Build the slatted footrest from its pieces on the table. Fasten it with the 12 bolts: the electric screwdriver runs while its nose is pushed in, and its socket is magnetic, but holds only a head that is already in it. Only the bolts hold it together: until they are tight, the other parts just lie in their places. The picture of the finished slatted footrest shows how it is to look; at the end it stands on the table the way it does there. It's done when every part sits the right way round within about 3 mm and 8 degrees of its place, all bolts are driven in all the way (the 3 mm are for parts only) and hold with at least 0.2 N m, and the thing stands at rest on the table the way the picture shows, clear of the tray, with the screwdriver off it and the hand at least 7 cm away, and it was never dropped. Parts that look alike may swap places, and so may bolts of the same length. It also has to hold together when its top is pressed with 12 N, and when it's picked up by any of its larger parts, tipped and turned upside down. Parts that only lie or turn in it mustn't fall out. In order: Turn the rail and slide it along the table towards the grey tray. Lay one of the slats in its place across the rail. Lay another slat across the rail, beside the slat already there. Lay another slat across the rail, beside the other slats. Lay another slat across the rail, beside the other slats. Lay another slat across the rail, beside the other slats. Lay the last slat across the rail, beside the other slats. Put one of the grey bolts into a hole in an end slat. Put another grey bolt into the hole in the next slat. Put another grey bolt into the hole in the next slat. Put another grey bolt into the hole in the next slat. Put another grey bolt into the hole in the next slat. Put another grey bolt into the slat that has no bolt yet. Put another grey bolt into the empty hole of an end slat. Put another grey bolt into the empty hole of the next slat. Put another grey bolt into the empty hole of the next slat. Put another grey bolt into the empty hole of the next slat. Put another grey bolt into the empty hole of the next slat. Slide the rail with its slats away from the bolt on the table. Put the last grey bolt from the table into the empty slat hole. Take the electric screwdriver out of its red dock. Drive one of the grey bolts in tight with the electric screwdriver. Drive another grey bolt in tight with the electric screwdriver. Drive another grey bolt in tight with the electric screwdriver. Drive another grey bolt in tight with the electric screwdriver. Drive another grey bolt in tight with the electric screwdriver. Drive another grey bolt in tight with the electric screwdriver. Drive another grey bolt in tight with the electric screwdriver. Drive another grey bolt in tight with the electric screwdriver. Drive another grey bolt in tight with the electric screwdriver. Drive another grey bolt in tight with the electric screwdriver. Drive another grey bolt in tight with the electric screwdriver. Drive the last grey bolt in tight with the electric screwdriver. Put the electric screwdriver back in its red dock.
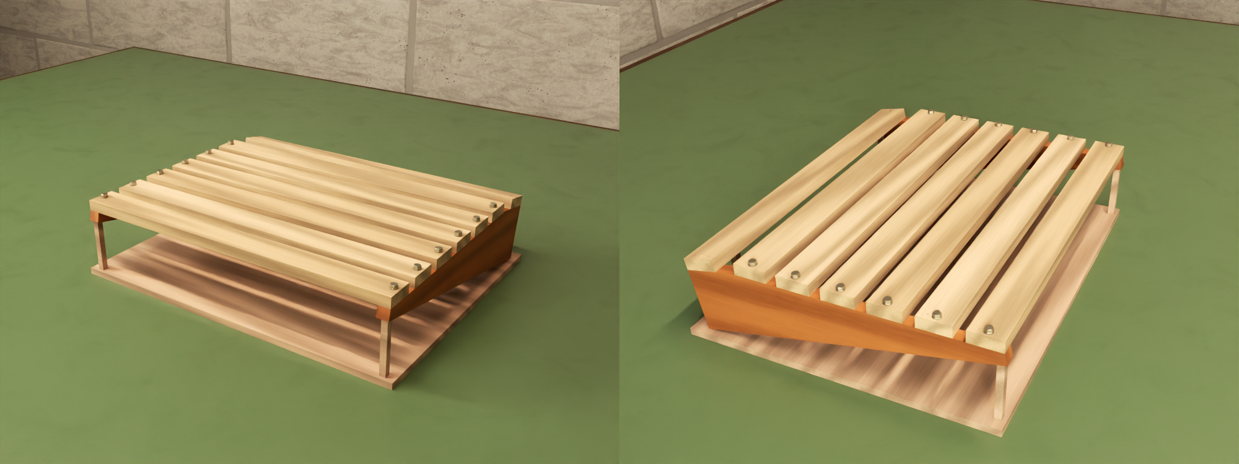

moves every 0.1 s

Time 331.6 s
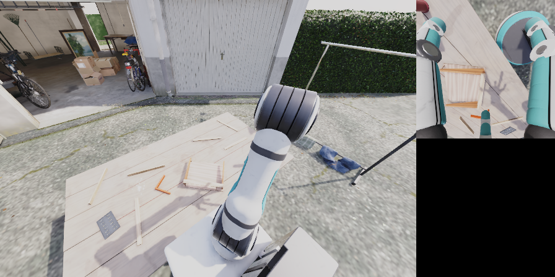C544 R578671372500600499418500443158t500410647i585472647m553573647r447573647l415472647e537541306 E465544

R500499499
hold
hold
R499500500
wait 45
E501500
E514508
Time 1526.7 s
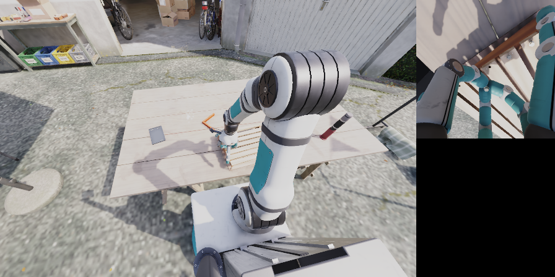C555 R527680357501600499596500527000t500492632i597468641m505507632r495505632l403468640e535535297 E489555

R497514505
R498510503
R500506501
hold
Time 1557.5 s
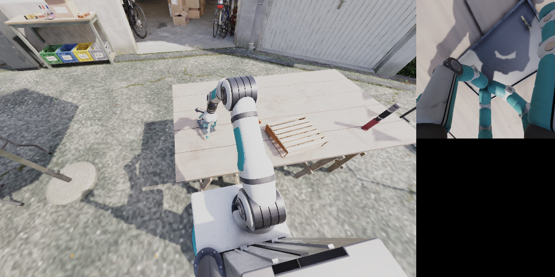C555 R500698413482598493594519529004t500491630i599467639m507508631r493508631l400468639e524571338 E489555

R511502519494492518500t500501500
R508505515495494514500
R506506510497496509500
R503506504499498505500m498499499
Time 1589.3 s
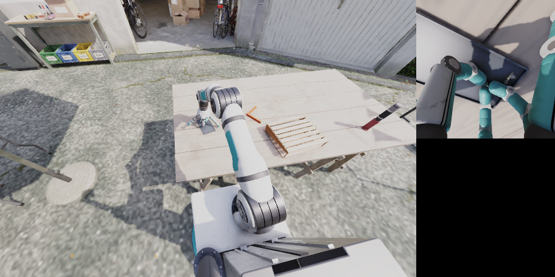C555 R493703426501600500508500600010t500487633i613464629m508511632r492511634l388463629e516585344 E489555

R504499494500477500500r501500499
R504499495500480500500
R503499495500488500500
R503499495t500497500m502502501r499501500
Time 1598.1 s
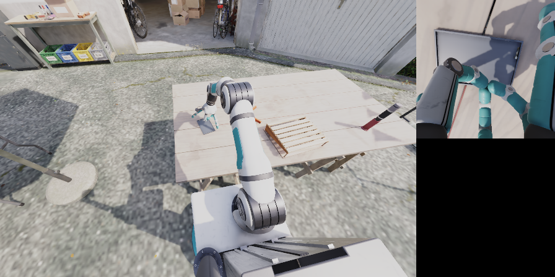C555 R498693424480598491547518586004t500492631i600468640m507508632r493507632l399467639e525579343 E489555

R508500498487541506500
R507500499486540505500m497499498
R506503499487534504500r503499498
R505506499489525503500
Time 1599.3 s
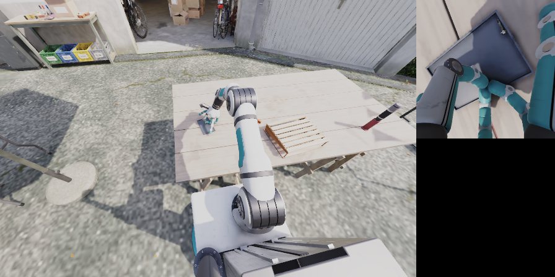C555 R500702424465593485586538536003t500492631i600468640m507508632r493507632l399467639e531587348 E489555

R501499499
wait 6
Rm496499498
hold
hold
hold
R501501499i499500500
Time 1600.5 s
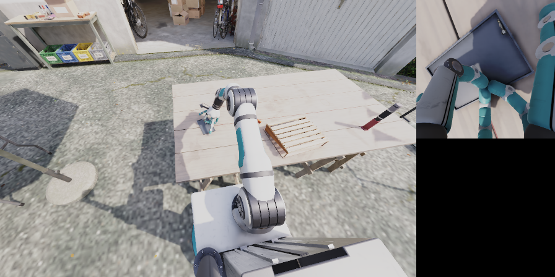C555 R501702424465593485586538536003t500492631i600468640m507508632r493507632l399467639e531587348 E489555

R501502498i498500501
R501503498i497501501r504499499l501501501
R501504498i497501502l502501501
R503504499i497501502r504500499
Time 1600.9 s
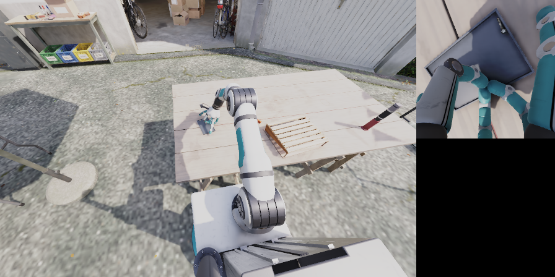C555 R501702424465593486586537536003t500492631i597468641m507507632r494507632l400467639e531588348 E489555

R505504500t500501500
R506501500499501502500l503501501
R505498500498501503500i501500500
R506497500498500504500r503502500
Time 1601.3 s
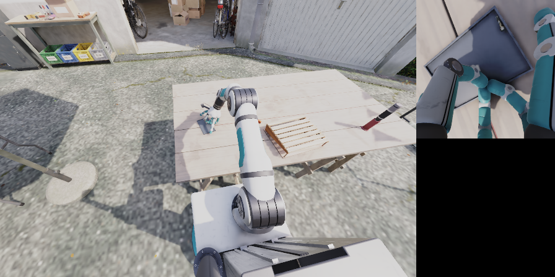C555 R502702424463592485585539535002t500492631i595469642m508506632r494506632l404469641e532588348 E489555

R506495501498500505500i501500499m496502499
R506496501498500504500l499500500
R507497501499500503500m495501498
R506500501501500500500r504500498
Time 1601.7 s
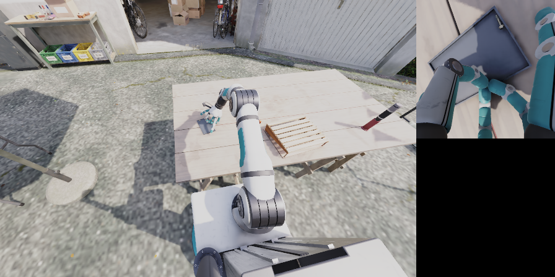C555 R503701424459589483583545534004t500492631i596469641m508508633r493508633l403469641e534590349 E489555

R504501500502500496500i501499499
R501503499503500491500r504497497
R501503499505500487500m498499498r503497497
R501502499506500486500
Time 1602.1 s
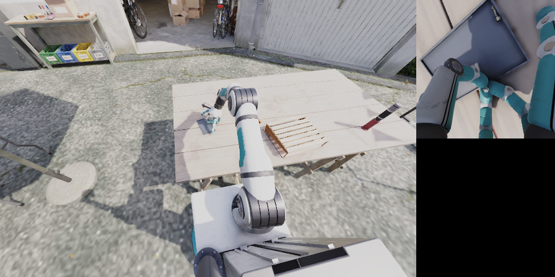C555 R504702425467593486586536535003t500492632i597468641m506509632r495509632l403469641e532587348 E489555

R501501500506500486500t500501499m499498499r501498499
R502501500505500488500r501498499l499499499
R501501500504500491500
R501498499
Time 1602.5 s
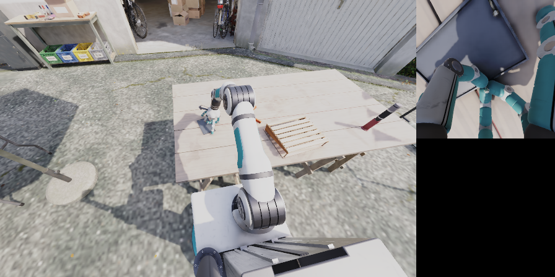C555 R505703425486599494592516537002t500492631i597468641m506507631r495507632l403468641e527583346 E489555

R500495499
R501491499
R501486499501499499500
R500483498503500494500
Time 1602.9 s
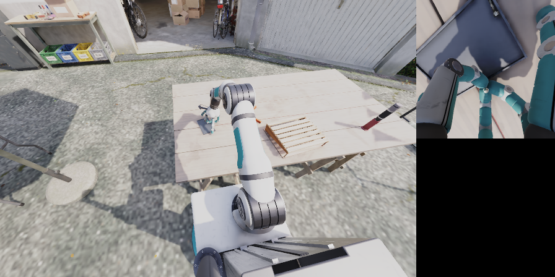C555 R505701425487599494592514537001t500492631i597468641m506507631r495507632l402468640e527581344 E489555

R499481498505500488500
R499486499504500489500
hold
hold
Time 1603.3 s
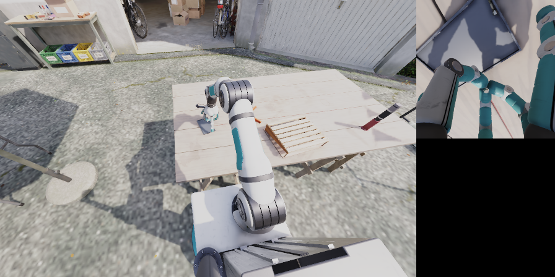C555 R506695425500600499593500538001t500492631i597468641m506507631r495507632l402468640e523576342 E489555

R501499499
hold
hold
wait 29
R501498499
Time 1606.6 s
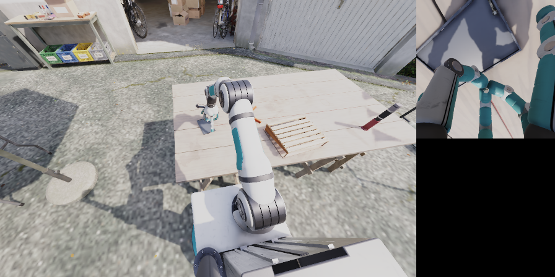C555 R505695425500600499593500538001t500492631i597468641m506507631r495507632l402468640e523576341 E489555

R504494498
R509489495
R516482491
R522475488
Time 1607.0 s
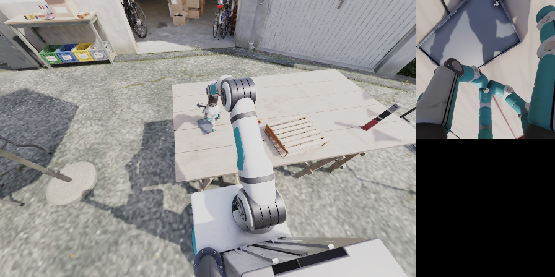C555 R509691423500600499593500538001t500492631i597468641m506507631r495507632l402468640e525572339 E489555

R528469485500501500500
R532467483
R535468481500501500500
R537472479500501500500
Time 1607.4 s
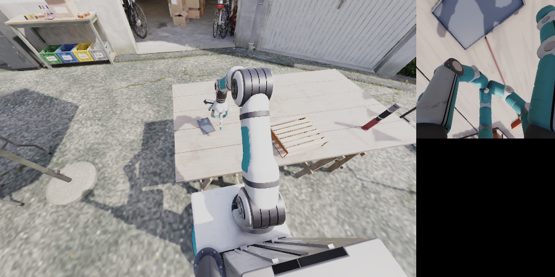C555 R521678416500600500593500537001t500492631i597468641m506507631r495507632l402468640e531559331 E489555

R541479477500502500500
R543485476
R545491475499501500500
R545495474499501499500
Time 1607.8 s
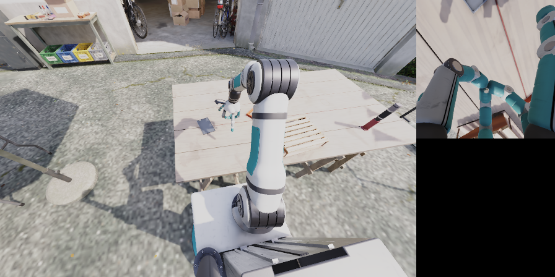C555 R539671406499600500594501535001t500492631i597468641m506507631r495507632l402468640e539550322 E489555

R546498473
R547499473500501500500
R548500473500502500500
R548501473
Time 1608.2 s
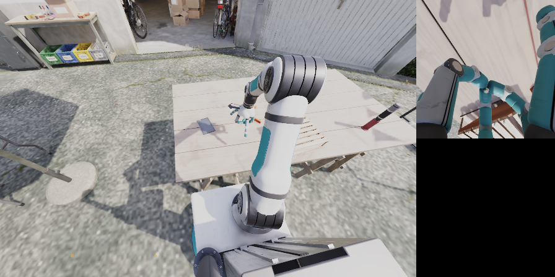C555 R558671395499600500594501533001t500492631i597468641m506507631r495507632l402468640e546545315 E489555

R547501472499501499500
R547500472499502499500
R546498473
R546497474500501500500
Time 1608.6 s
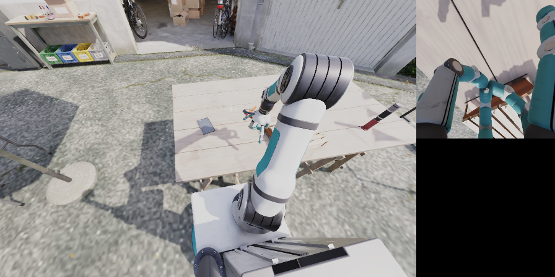C555 R576671385500600500595500531001t500492631i597468641m506507631r495507632l402468640e553543309 E489555

R546498474500501500500
R547500474
R546500474500502499500
R545500475
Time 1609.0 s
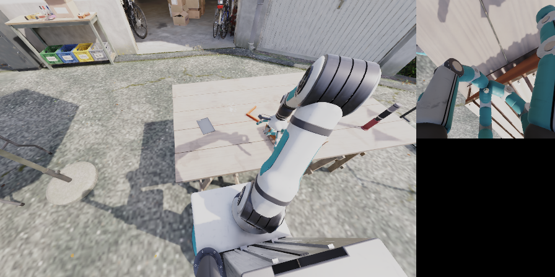C555 R597671372499600500596501530001t500492631i597468641m506507631r495507632l402468640e560542305 E489555

R545503475
R543508476499501500500
R538511479
R531512482500501499500
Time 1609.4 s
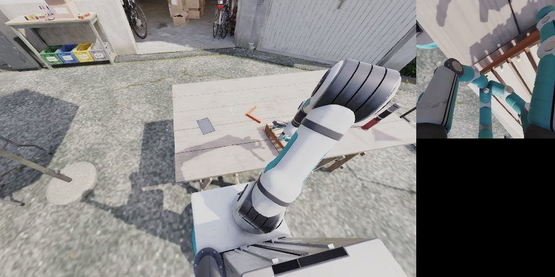C555 R615674363499600500596501528001t500492631i597468641m506507631r495507632l402468640e568544303 E489555

R521510486500501499500
R512506490
R505503495
hold
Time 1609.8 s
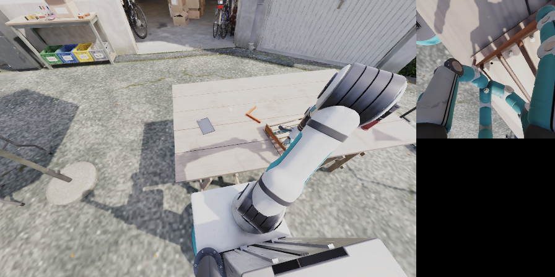C555 R622678358499600499596501527001t500492631i597468641m506507631r495507632l402468640e572546303 E489555

hold
hold
hold
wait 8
R499500500
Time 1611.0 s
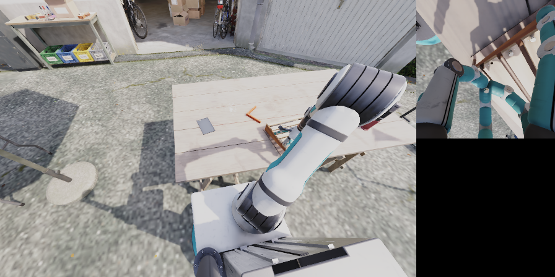C555 R622678359499600499596501527001t500492631i597468641m506507631r495507632l402468640e572546303 E489555

R497504503
R495508505
R494512507
R494514507
